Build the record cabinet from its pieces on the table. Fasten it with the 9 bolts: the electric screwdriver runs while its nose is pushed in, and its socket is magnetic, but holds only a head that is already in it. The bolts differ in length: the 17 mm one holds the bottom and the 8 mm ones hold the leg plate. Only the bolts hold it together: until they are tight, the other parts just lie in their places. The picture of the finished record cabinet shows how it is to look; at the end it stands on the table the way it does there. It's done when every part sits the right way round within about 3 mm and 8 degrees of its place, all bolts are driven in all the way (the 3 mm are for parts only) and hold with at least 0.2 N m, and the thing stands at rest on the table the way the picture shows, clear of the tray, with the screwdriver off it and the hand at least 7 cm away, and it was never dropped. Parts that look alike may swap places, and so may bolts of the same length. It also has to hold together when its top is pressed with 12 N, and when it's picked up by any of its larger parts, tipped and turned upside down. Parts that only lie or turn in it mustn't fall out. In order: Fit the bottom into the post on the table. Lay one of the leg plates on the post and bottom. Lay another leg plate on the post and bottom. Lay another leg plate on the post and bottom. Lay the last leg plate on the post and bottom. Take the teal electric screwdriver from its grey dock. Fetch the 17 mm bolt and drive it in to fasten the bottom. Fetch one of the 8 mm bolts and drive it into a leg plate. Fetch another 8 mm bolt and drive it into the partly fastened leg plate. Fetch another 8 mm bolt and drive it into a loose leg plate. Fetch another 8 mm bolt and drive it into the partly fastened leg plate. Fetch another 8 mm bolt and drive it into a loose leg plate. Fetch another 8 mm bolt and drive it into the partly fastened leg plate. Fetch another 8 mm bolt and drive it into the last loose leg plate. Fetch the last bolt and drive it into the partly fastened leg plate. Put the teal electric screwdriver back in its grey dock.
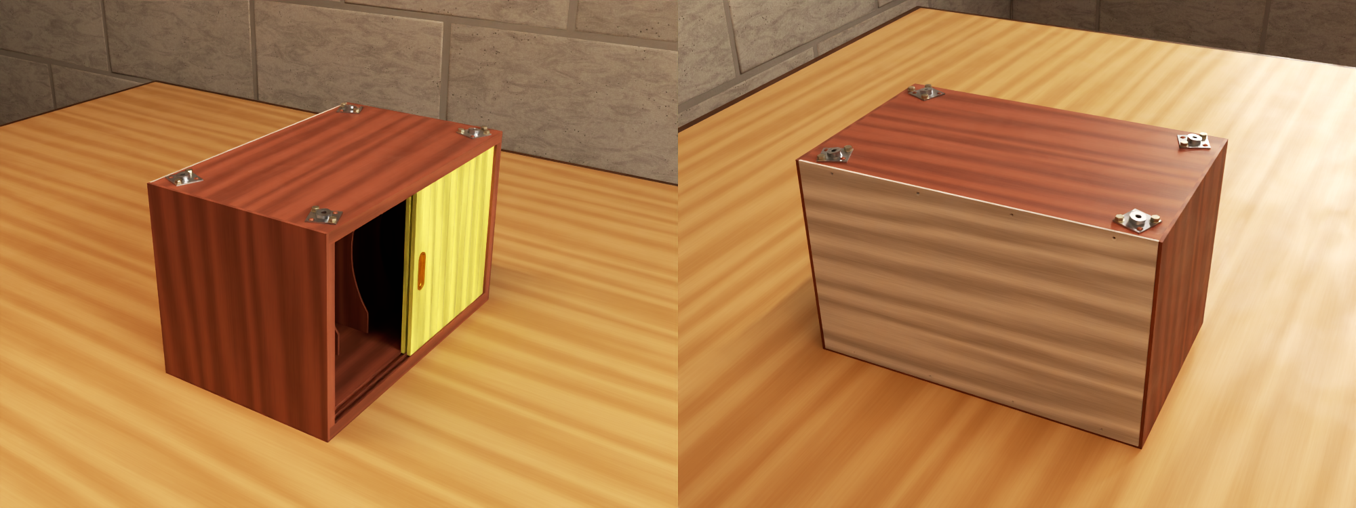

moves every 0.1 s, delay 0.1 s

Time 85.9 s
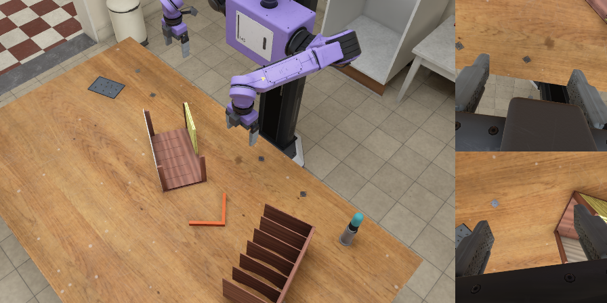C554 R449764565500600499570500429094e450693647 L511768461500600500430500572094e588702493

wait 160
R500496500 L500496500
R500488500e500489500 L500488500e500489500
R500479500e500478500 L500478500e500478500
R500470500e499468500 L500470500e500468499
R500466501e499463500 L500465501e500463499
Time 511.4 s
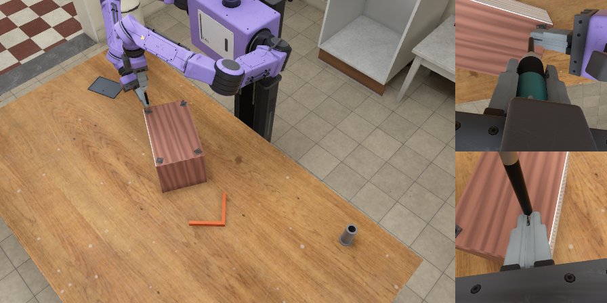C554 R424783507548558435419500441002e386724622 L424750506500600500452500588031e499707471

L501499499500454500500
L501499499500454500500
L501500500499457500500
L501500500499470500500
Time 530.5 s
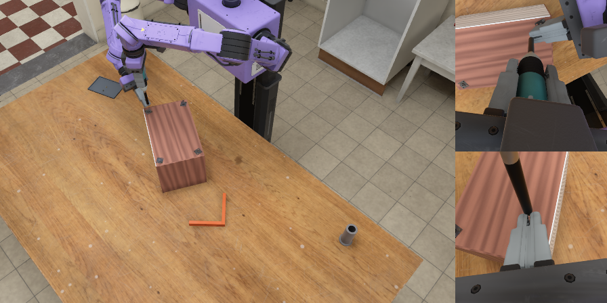C554 R424783507548558434419500441002e386724622 L424750506500600501503499600031e504690480

L500497500
hold
hold
hold
hold
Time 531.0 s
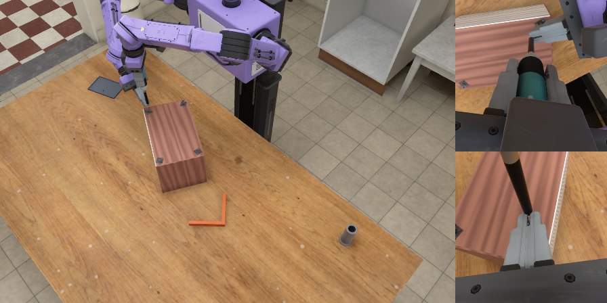C554 R424782507548558434419500441002e386724623 L424750506500600501503499600031e504689480

hold
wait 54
R501501501500500500514
R501501501500500500508
R500499500 L501498500
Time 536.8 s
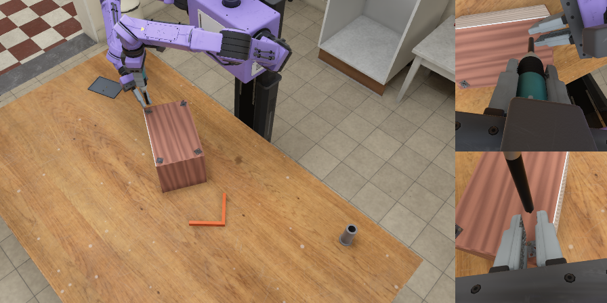C554 R424782508548558434419500441016e386725623 L424749505500600500503500600031e504689480

R499498501 L501498501
R497496503 L501496500
R493495508 L501491498500499500500
R489494515 L503487495500497501500
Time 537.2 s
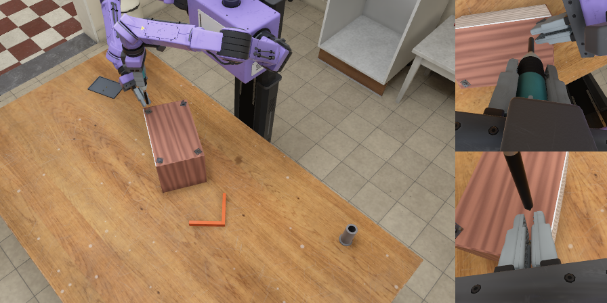C554 R423782508548558434419500441009e386725624 L424748505500600500503500600031e504689481

R481497524500499501500 L504486485500494500500
R473502533 L507487473500490500500
R465510540500499502500 L509494458500488500500e516501487
R460517545500499502500 L511501448500486500500
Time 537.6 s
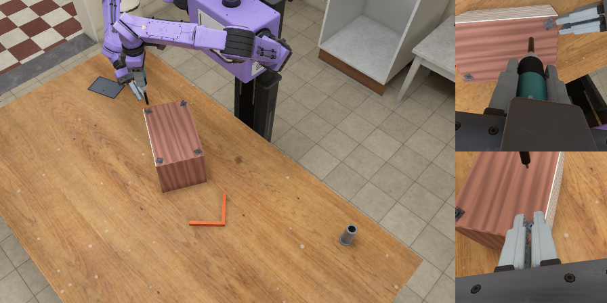C554 R415782518548558434420499441009e388727634 L426744498500600500494500600031e508687479

R457523548504499505500e513516539 L513509441500486500500
R456527549508499508500 L514514438500486500500
R456531550515499513500 L515518438500487500500e517514478
R455533550520499516500 L515520440500487500500
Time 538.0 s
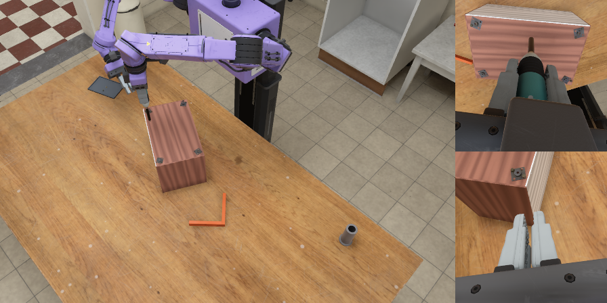C554 R401790534543566439420497440009e392731646 L430749479500600500478500598031e514691473

R454535550524499518500 L514522445499487500500
R453536551526499520500 L513524449499487500500
R452537552526499520500 L510523458499489500500
R452536553527499521500e500499500 L508520466500491500500e505513488
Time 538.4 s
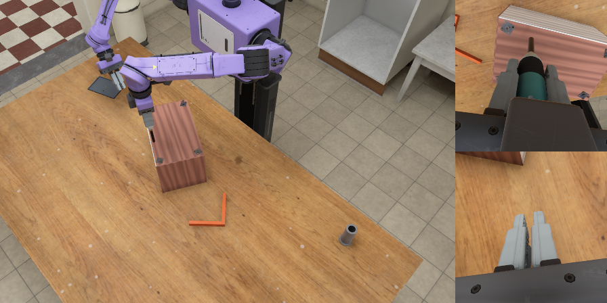C554 R388800548530585456422496438009e394730649 L434755463500600500466500594031e517694468

R452536553527500521500 L505516477500493500500
R453536552528500521500 L504511486
R453536551529500522500 L502506493
R453535550529499523500
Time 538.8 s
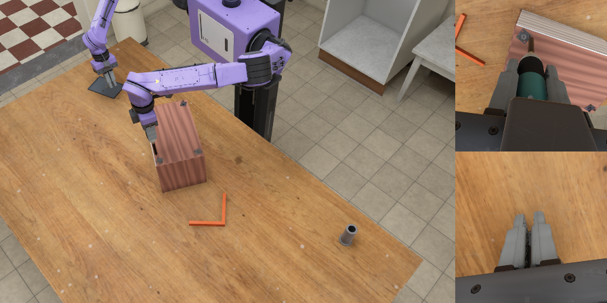C554 R371813566507599488423498437009e393729647 L436761455500600500459500591031e519698465

R455535548529499523500
R458535546527499521500e489500473
R464534539522499517500
R471532531516499513500
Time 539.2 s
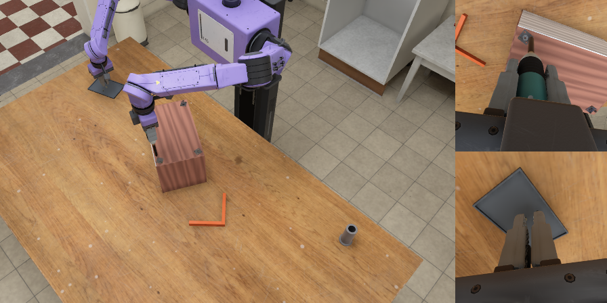C554 R359824580487598515424499435009e390728641 L436761455500600500459500591031e519698465

R480525521510500508500
R488519513
hold
R498505502
